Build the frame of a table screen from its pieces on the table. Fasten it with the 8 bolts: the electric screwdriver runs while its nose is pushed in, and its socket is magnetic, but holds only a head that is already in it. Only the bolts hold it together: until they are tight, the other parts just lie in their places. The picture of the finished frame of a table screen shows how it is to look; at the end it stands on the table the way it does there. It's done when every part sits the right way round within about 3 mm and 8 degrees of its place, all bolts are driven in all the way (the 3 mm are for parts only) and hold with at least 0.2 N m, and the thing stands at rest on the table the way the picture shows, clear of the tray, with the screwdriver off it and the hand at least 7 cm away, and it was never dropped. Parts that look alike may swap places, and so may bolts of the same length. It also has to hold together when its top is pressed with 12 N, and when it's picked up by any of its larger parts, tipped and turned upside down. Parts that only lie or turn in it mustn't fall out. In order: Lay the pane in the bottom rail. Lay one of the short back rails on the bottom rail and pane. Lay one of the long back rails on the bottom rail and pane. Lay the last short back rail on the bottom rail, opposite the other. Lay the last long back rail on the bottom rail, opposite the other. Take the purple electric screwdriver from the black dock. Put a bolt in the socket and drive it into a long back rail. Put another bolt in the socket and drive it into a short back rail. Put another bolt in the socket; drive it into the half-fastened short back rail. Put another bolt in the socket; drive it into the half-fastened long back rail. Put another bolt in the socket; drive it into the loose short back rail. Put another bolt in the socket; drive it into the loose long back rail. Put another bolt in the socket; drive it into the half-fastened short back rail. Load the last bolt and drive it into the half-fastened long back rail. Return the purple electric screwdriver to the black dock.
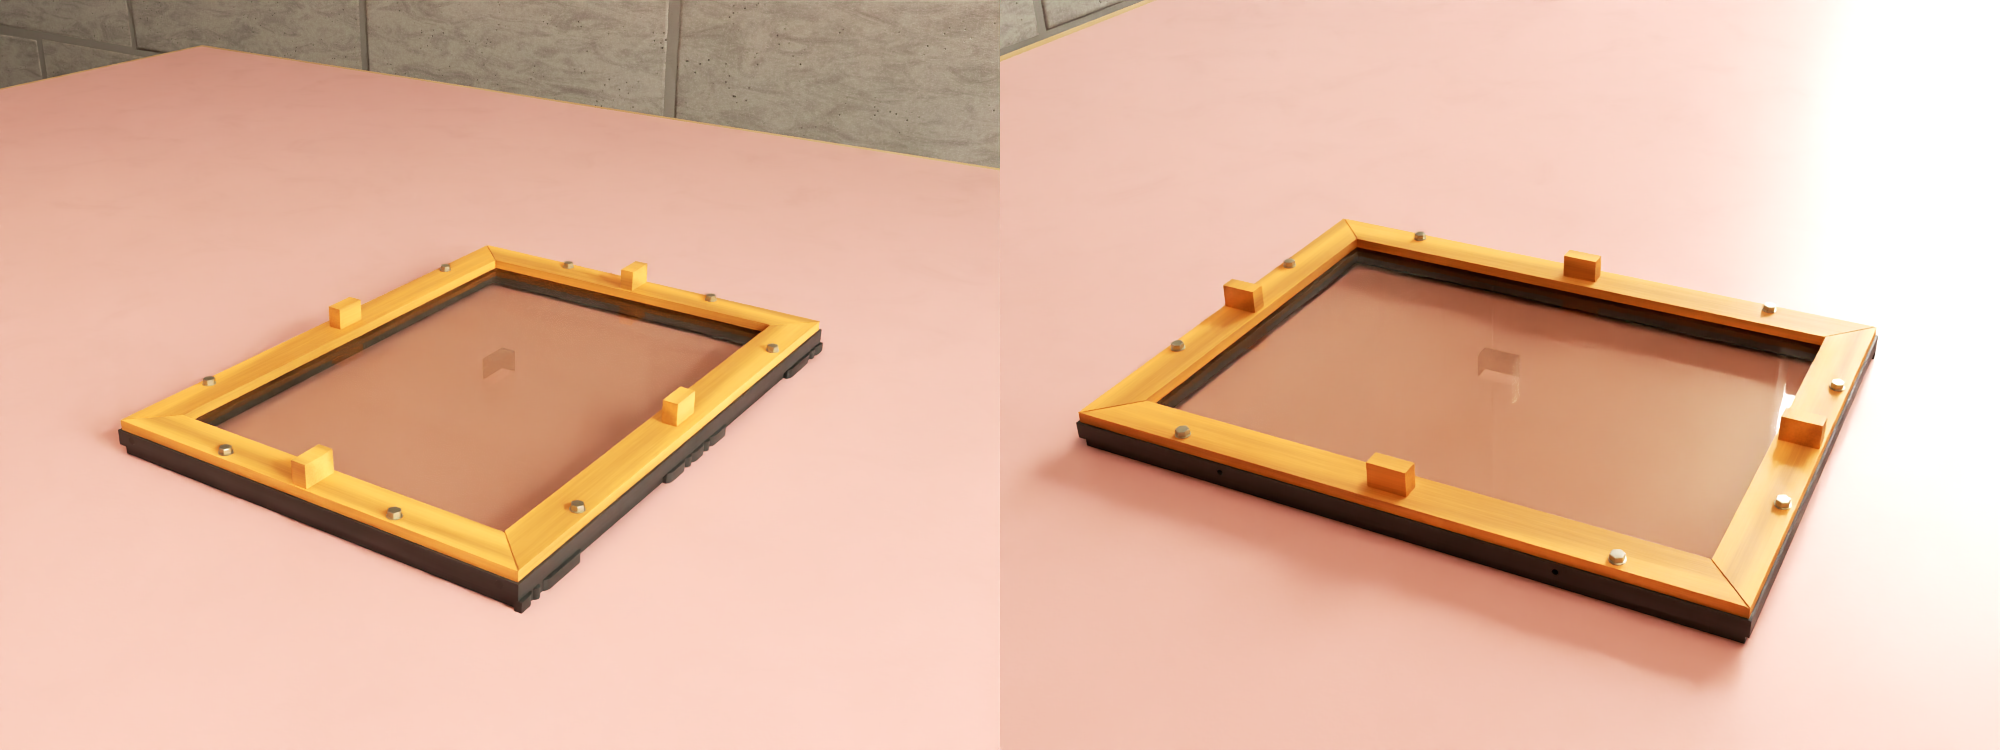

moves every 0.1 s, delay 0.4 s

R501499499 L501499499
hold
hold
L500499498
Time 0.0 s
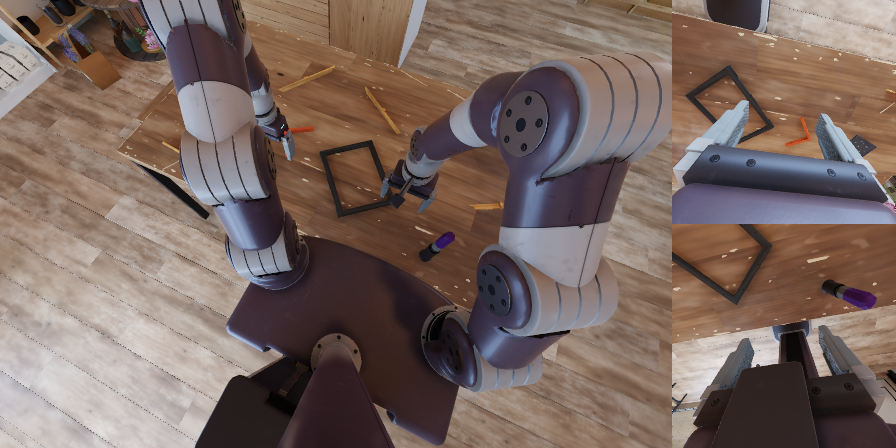C568 R546657330500600500591500458094e551542291 L458658370500600500409500542094e464543330 E525569

hold
R500499498
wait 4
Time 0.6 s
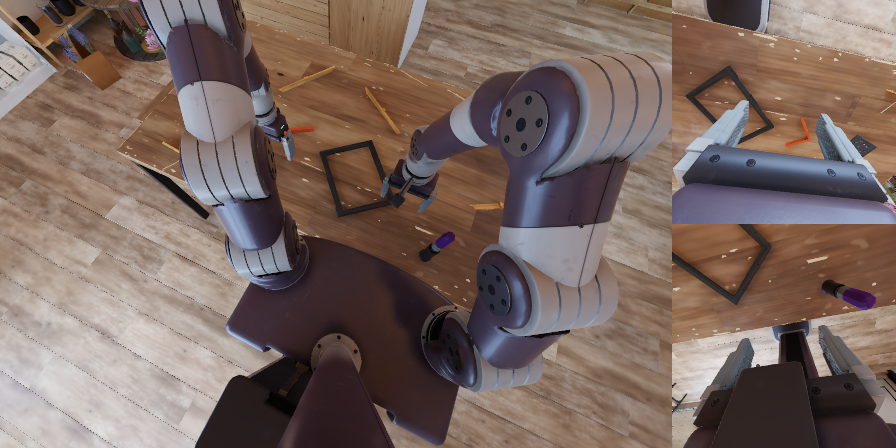C568 R546657330500600500591500458094e551542291 L458658370500600499409501542094e464544330 E525569

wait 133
E497500
E479499
E450498
E422498
E411498
E423498
E451498
hold
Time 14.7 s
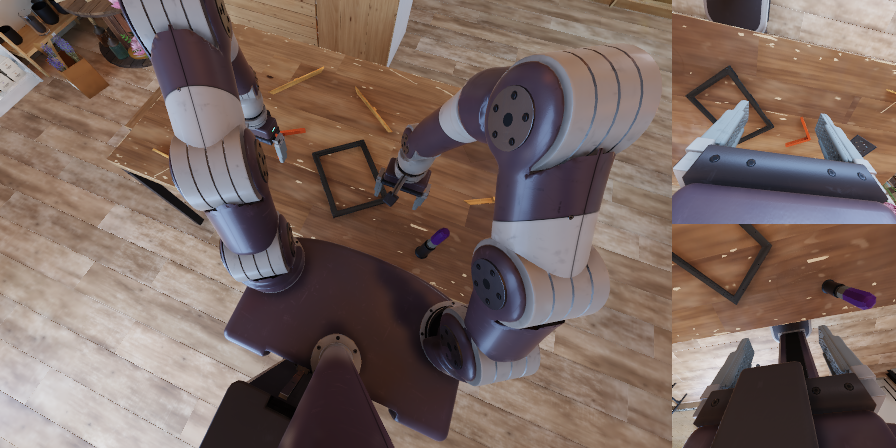C568 R539657333500600500594500465094e547542295 L448658366500600499406501535094e457544327 E521569

hold
hold
hold
hold
hold
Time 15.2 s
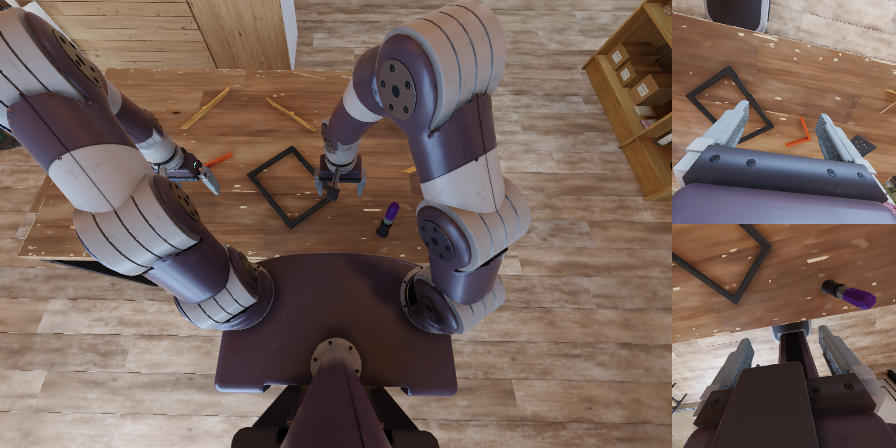C568 R503657339500600500600500499094e524542307 L407658339501600500400501500094e429544306 E500568

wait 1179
R501500499
R501503499 L501502499
R501507499e500508500 L501507499e500508500
R501512499e501514499 L501512499e501514499
R501517499e501519498 L501517499e501519498
R501522499e500523500 L501521499e500523499
R501527499e500528500 L501526499e500527500
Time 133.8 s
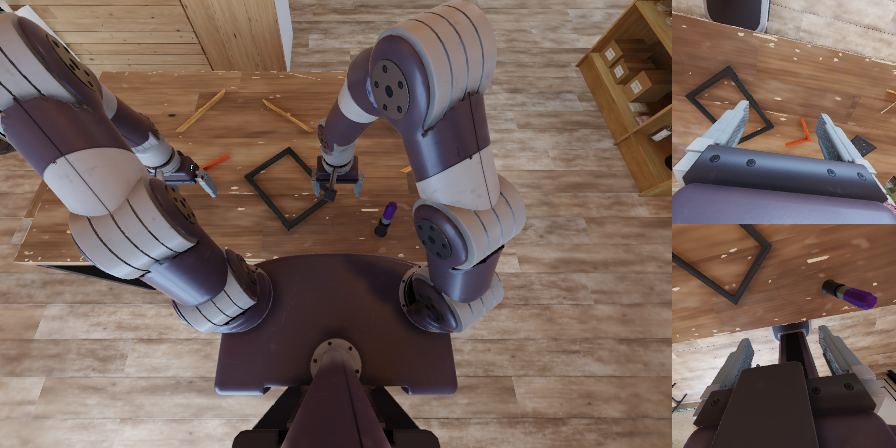C568 R502658340500600500600500500094e523542307 L406659339501600500400501499094e428544305 E500568

R501530499e500531499 L501529499e500530500
R501532499e501533499 L501532499e501533499
R501534499e501535499 L501534499e501536499
R501535499e500536499 L501535499e501536499
R501535499e500536500 L501535499e500536500
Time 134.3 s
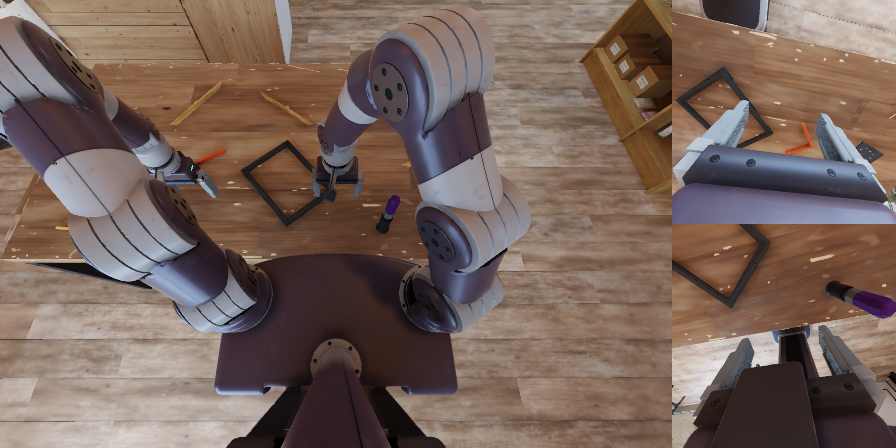C568 R502659340500600500600500500094e523542307 L406659339501600500400501499094e428543305 E500568

R501535499e500535499 L501534499e500535500
R501533499e501534499 L501532499e501534499
R501530499e501531499 L501529499e501531499
R501526499e501527499 L501526499e500528500
R501523499e500523500 L501523499e500524500
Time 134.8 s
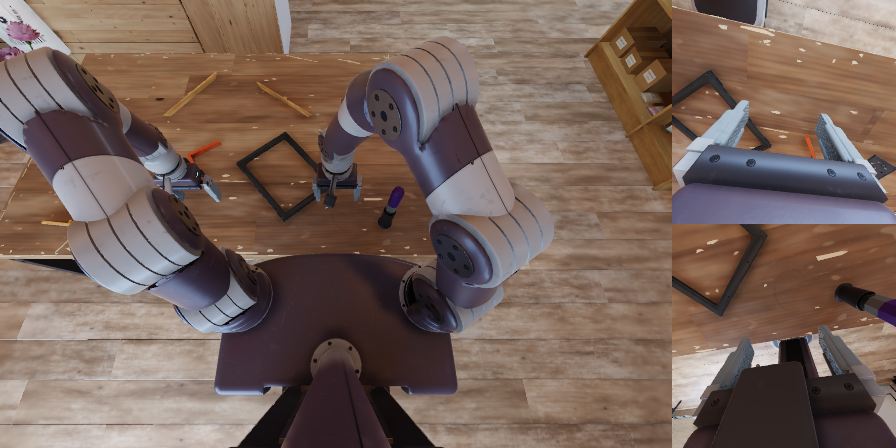C568 R502666340500600500600500500094e523549307 L406666339501600499400501499094e428550305 E500568

R501518499e500519500 L501518499e500519500
R501513499 L501512499
R501508499e500508500 L501507499e500508500
hold
hold
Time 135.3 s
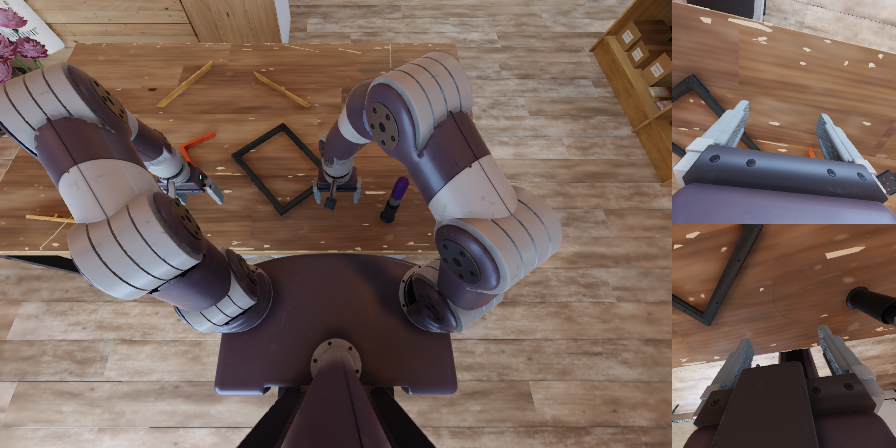C568 R502669340500600500600500500094e523553307 L406669339501600499400501499094e428554305 E500568

hold
hold
hold
hold
hold
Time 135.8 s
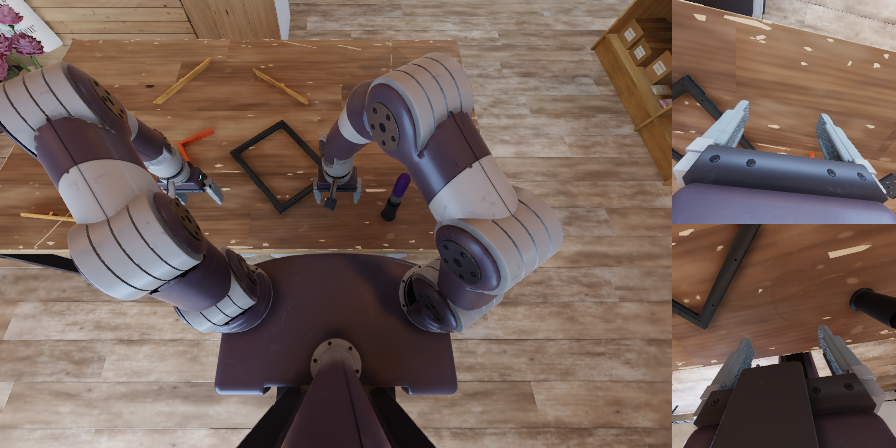C568 R502669340500600500600500500094e523554307 L406669339501600500400501499094e429555305 E500568

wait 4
R501501502500499500500
R502502507500498500500
R503505516500496500500
R504508525501493501500
R506511534501491501500
R507512542500490500500
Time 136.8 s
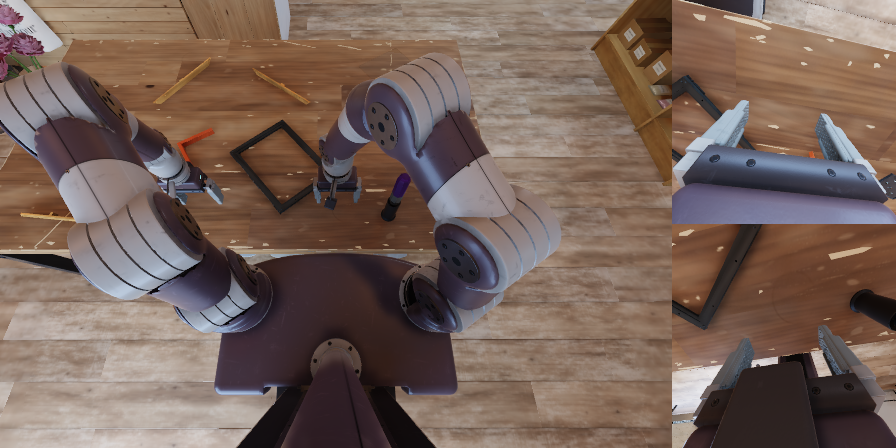C568 R502669341500600500600500502094e523554307 L406669339501600500400501499094e428555305 E500568

R507513546500489500500
R506513547501488500500
R506512544502489500500
R506510538502490500500
R505507528501492500500
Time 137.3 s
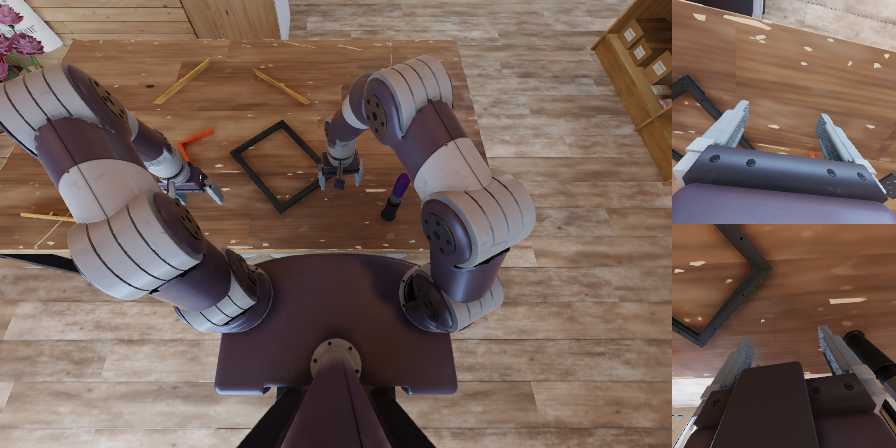C568 R505675358500600499599500516094e524562318 L406669339501600500400501499094e429555305 E500568

R504505519501495500500
R502502511
hold
R501499500
hold
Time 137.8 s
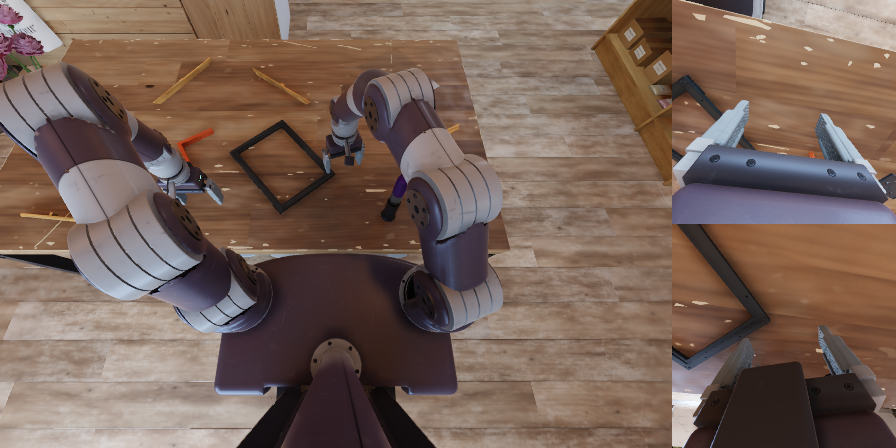C568 R507681377500600499594500533094e525575330 L406669338501600500400501499094e429555305 E500568

hold
hold
B500500498
B502501490
B506503477
B509505462
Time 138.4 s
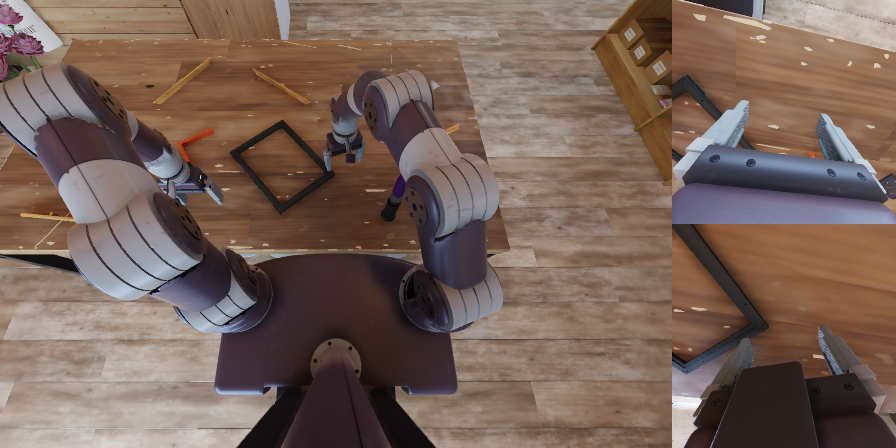C568 R507681379500600500594500534094e525577331 L406669338501600500400501499094e429555305 E500568

B512507449
B514508438
B516509431
B516509427
B517509427
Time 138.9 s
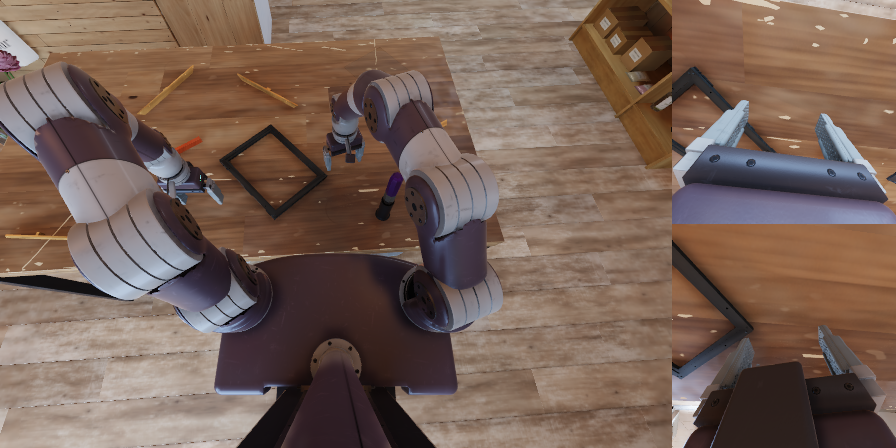C568 R507681380500600500594500534094e524577331 L406669339501600500400501499094e428555303 E500568

B516508430
B515508436
B512507445
B510505457
B507503472
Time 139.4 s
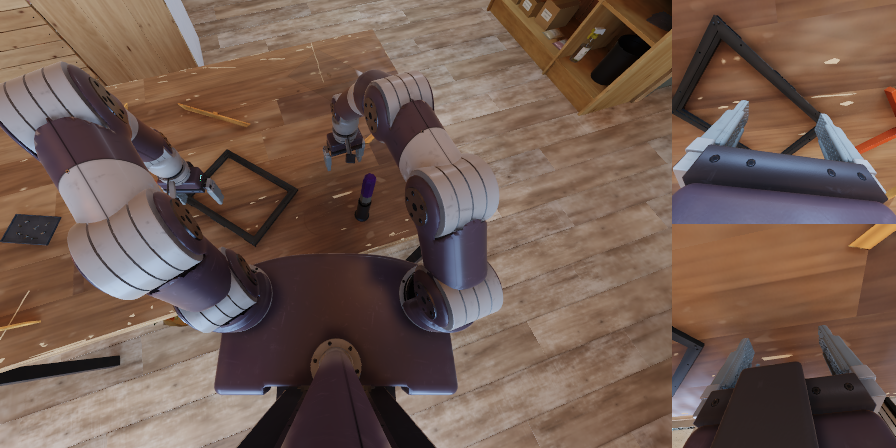C568 R507681379500600500594500534094e524577331 L406669339501600500400501499094e428555302 E500568

B503502487
B500501496
B500500498
B501500497
B501501495
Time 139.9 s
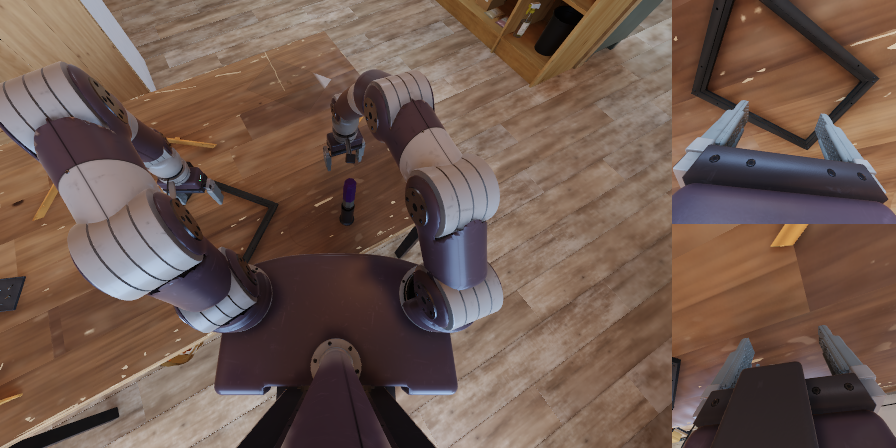C568 R507681379500600500594500534094e525577331 L406669338500600499400500499094e428555304 E500568

B502501494
B502501492
B502501490
B502502489
B503502488
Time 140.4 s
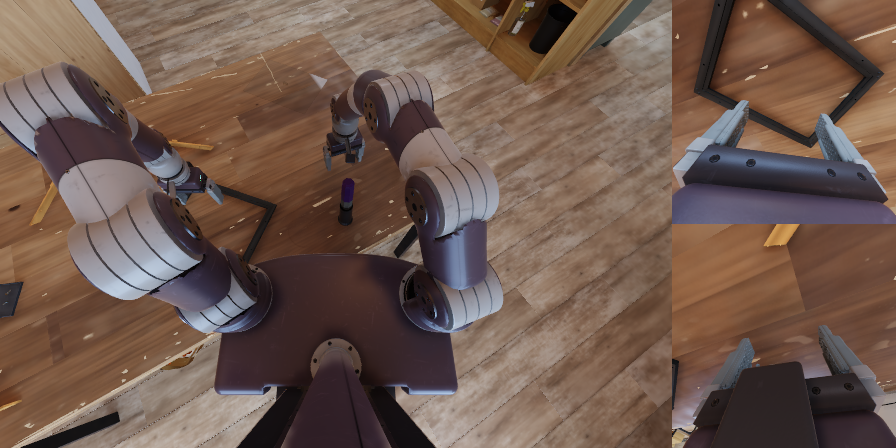C568 R507681379500600500594500534094e525577331 L406669338501600500400501499094e428555304 E500568

B503502486
B503502485
B504502484
B504502484
B504502483
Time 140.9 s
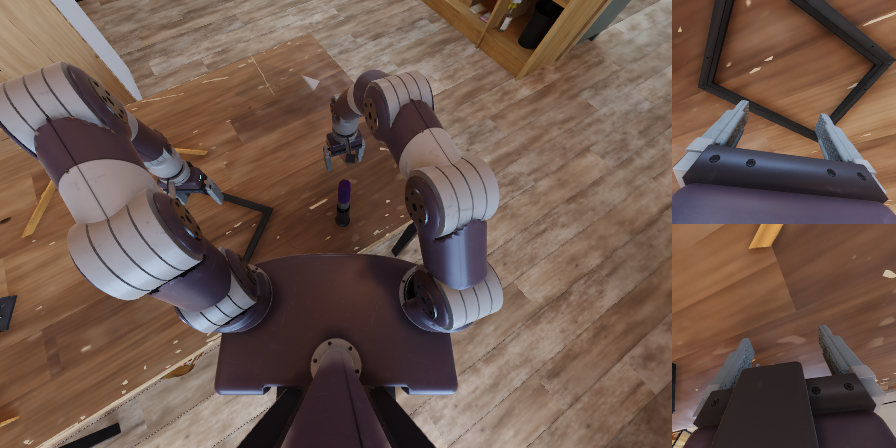C568 R507681379500600500594500534094e525577331 L406669339501600500400501499094e428555304 E500568

B504502483
B504503482
B504503482
B504502482
B504502483
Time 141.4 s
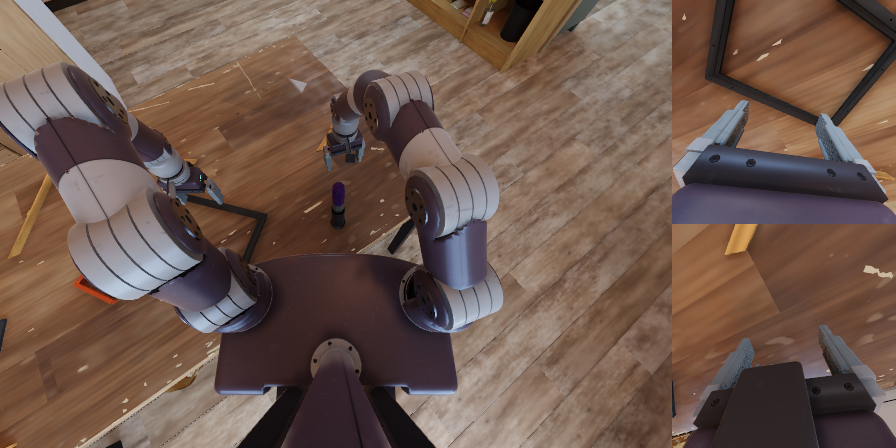C568 R507681379500600500594500534094e525577331 L406669338501600500400501499094e428555304 E500568

B504502483
B503502483
B503502484
B504502485
B504502485
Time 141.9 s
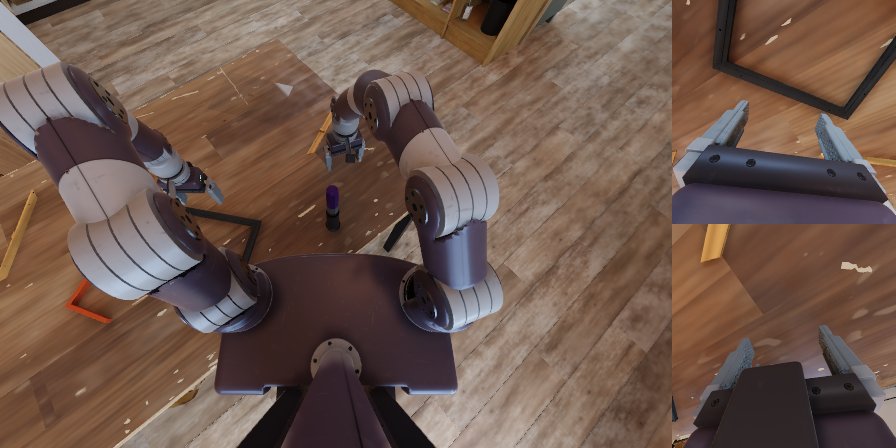C568 R507681379500600500594500534094e525577331 L406669338501600500400501499094e428555304 E500568

B503502486
B502502488
B502502489
B502501490
B502501492
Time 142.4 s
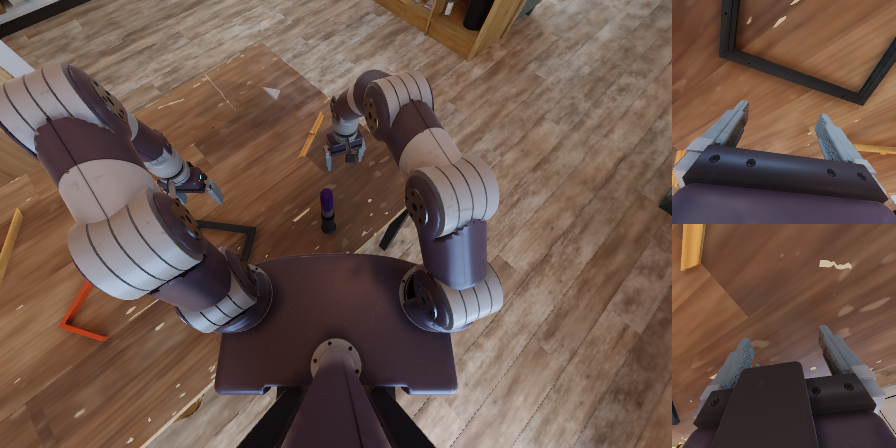C568 R507681379500600500594500534094e525577331 L406669338501600500400501499094e428555304 E500568

B502501494
B501501495
B501500496
hold
hold
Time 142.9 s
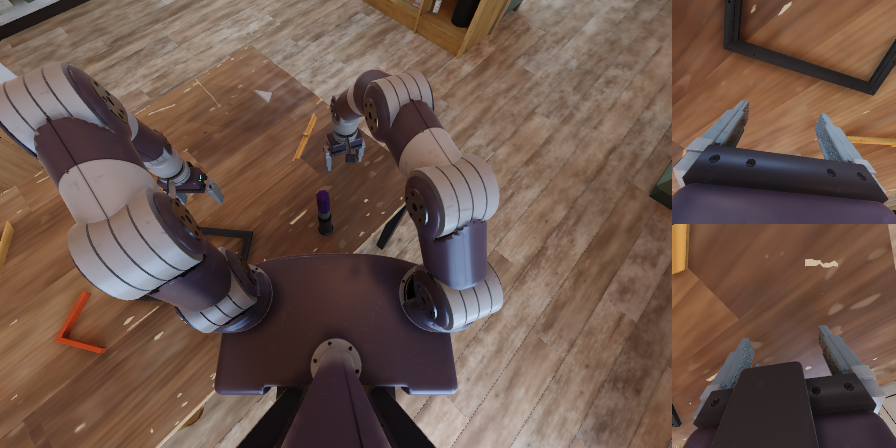C568 R507681379500600500594500534094e525577331 L406669338501600500400501499094e428555304 E500568

hold
hold
hold
hold
hold
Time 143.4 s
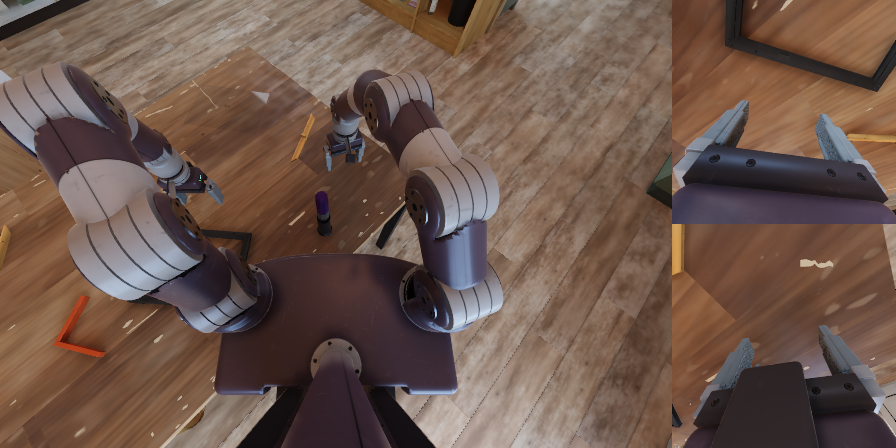C568 R507681379500600500594500534094e525577331 L406669338501600500400501499094e429555305 E500568

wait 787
L500498502
L499497506500501500500
L498496514500502500500
L497495522500503500500
L497494527500503500500
L496494527501503500500
L497494522501503500500
L499496514
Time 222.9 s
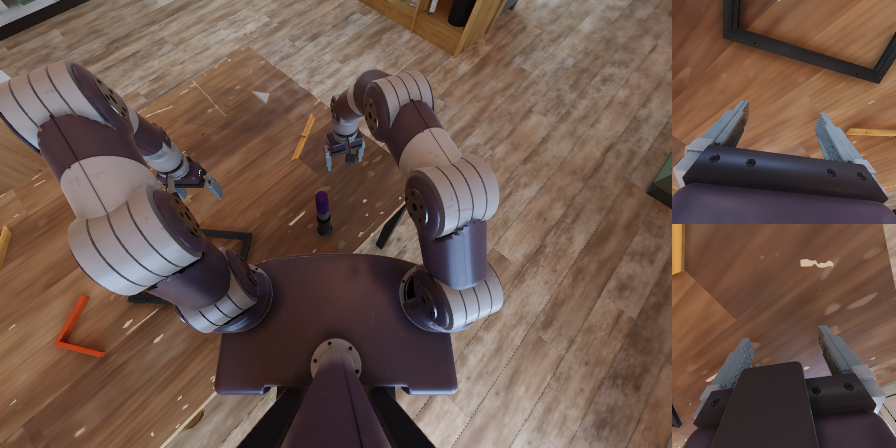C568 R507681379500600500594500534094e525577331 L405668343501600499400501501094e428556306 E500568

L500497507
hold
L501499500
hold
hold
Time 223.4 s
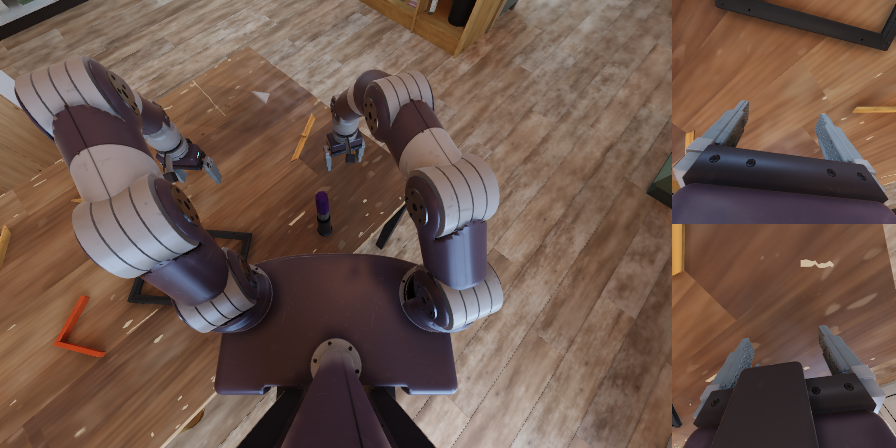C568 R507681379500600500594500534094e525577331 L403666354501600499400501506094e428559312 E500568

hold
B500499500
B501495501
B504489501
B506482502
L503498500 B508475503
B509468504
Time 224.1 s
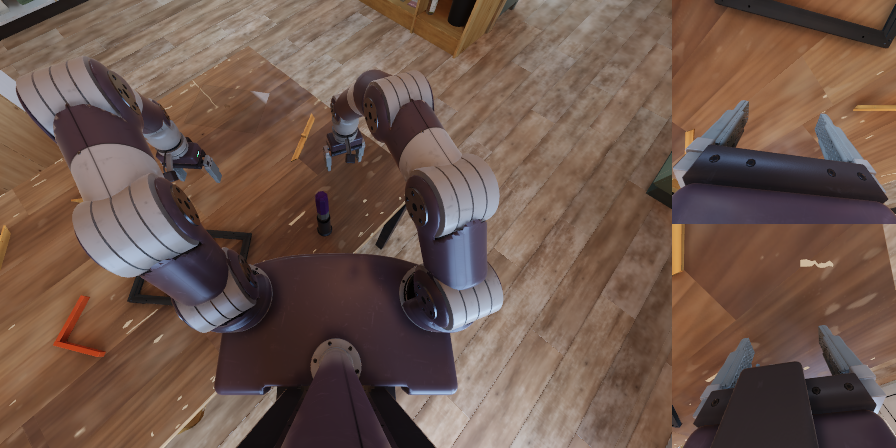C568 R508681379500600500594500534094e525577331 L403666355501600500400501506094e428559313 E500568

B511462504
B513457505
B515452505
B516447506
B518442506
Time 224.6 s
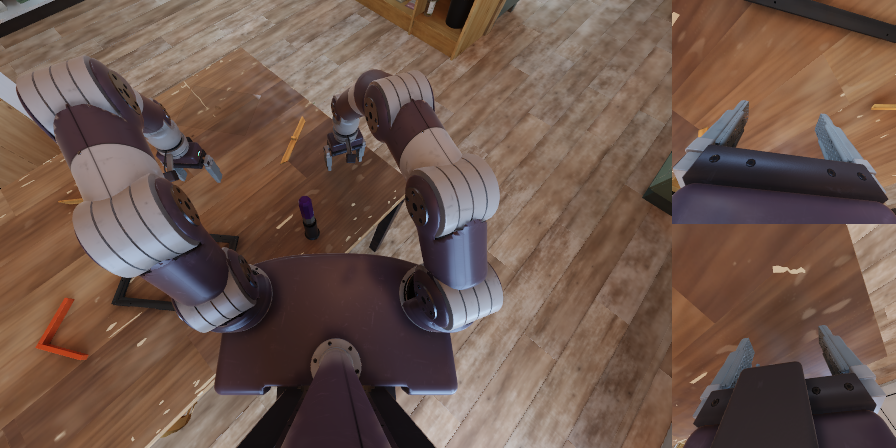C568 R508681379500600500594500534094e524577331 L404666355501600500400501506094e426559312 E500568

B519438507
B520436507
B520434507
B521431508
B521430508
